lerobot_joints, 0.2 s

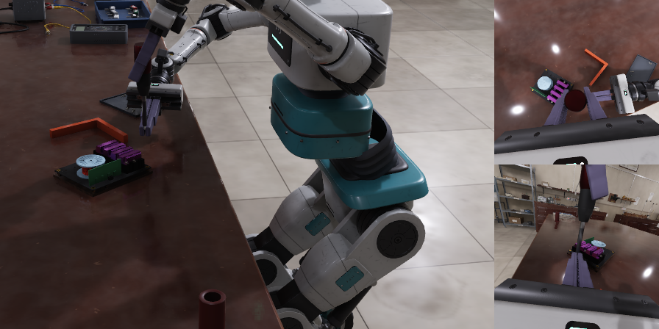R joints 52 59 -77 114 -32 19 -87, 439 -20 57, 25 95 -20, 97 -25 0, 2. L joints 128 17 -102 105 -78 73 -108, 456 -12 195, 41 -11 -91, -26 -97 0, 37. Torso joints 212. Base. Camera 589 1675 758, -20 -88 -42, -98 21 4
{"right_j1.pos": 52.5, "right_j2.pos": 58.8, "right_j3.pos": -77.4, "right_j4.pos": 114.1, "right_j5.pos": -31.9, "right_j6.pos": 19.3, "right_j7.pos": -87.3, "right_grip.pos": 1, "left_j1.pos": 128.1, "left_j2.pos": 16.6, "left_j3.pos": -101.9, "left_j4.pos": 104.9, "left_j5.pos": -78.4, "left_j6.pos": 72.8, "left_j7.pos": -108.2, "left_grip.pos": 29, "t1.pos": 211.9, "forward.pos": 0.0, "left.pos": 0.0, "turn_left.pos": 0.0}

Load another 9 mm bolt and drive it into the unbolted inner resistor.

{"right_j1.pos": 52.5, "right_j2.pos": 58.8, "right_j3.pos": -77.4, "right_j4.pos": 114.1, "right_j5.pos": -31.9, "right_j6.pos": 19.2, "right_j7.pos": -87.3, "right_grip.pos": 0, "left_j1.pos": 129.6, "left_j2.pos": 13.3, "left_j3.pos": -103.0, "left_j4.pos": 103.0, "left_j5.pos": -77.8, "left_j6.pos": 75.2, "left_j7.pos": -98.4, "left_grip.pos": 20, "t1.pos": 212.0, "forward.pos": 0.0, "left.pos": 0.0, "turn_left.pos": 0.0}
